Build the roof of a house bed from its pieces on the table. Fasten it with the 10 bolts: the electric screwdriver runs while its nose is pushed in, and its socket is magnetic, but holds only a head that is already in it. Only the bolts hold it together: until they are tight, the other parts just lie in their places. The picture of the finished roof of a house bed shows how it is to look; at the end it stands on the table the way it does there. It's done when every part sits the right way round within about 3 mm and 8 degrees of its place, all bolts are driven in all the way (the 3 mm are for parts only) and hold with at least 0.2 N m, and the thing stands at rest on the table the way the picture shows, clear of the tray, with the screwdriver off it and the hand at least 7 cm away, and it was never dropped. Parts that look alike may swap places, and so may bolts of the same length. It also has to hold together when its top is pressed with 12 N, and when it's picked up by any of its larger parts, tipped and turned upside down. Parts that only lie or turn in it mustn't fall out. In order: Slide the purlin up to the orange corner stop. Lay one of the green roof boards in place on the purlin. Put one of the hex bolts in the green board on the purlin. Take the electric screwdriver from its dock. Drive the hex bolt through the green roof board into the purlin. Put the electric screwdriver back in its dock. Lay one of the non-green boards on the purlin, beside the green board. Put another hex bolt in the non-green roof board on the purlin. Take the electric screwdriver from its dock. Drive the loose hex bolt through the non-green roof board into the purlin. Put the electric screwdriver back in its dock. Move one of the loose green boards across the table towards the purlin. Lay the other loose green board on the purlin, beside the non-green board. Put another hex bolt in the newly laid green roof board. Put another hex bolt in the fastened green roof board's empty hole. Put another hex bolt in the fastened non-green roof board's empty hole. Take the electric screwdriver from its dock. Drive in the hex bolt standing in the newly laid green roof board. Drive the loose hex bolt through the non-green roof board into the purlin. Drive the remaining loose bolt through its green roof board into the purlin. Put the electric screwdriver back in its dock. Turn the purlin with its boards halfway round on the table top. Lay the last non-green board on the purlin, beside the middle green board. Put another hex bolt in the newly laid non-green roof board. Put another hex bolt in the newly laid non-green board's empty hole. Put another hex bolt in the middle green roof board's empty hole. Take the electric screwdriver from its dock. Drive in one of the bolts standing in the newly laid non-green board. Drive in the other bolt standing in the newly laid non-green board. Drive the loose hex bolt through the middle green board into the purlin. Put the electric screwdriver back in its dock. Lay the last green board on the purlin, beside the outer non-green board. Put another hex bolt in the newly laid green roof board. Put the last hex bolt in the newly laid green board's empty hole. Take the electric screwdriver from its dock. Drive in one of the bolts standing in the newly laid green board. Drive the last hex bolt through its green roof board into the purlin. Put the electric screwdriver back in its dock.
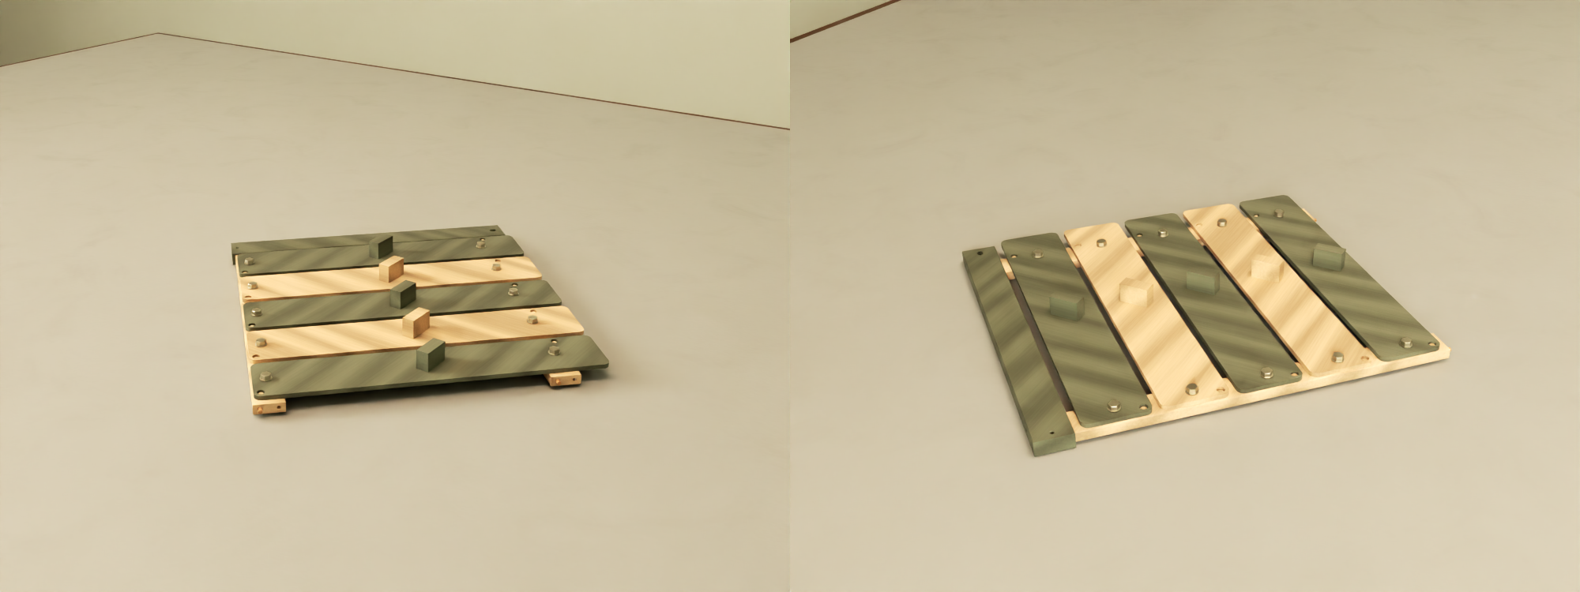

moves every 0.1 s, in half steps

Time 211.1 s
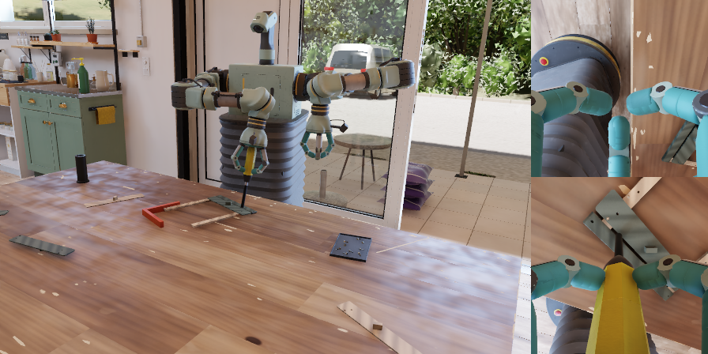C517 R487602594485598485415495553025t500479632i518509632m483509632e431544628 L545591604500600500493500400015t500515633i513492633m487492633e612521622

hold
R496504503
R496506503
R499506502
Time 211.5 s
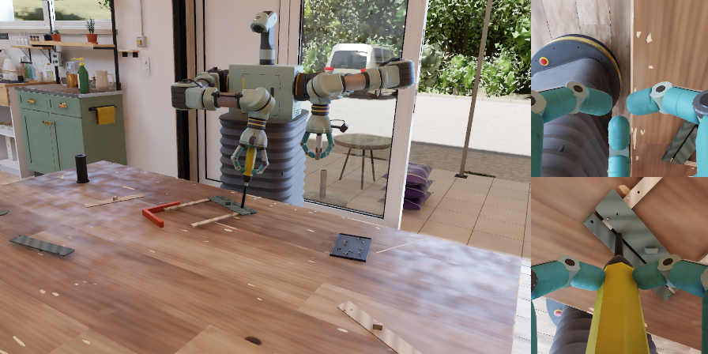C517 R487603594485598485415495553025t500479632i518509632m483509632e431544628 L545591604500600500493500400015t500515633i513492633m487492633e612521622

hold
R498506504
hold
Rm511491491
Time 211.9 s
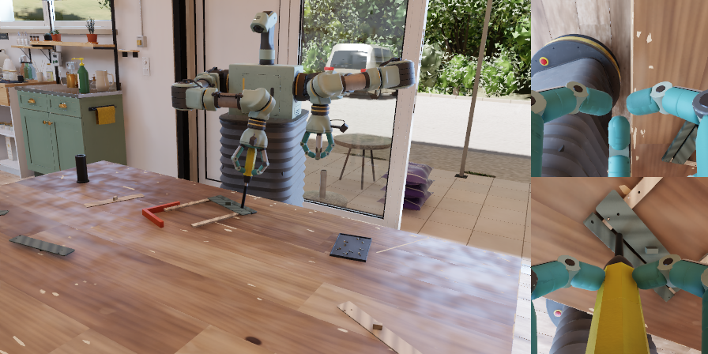C517 R487603594485598485415495553025t500479632i518509632m483510632e431544628 L545591604500600500493500400015t500515633i513492633m487492633e612521622

hold
R496506503
Ri487492491
hold
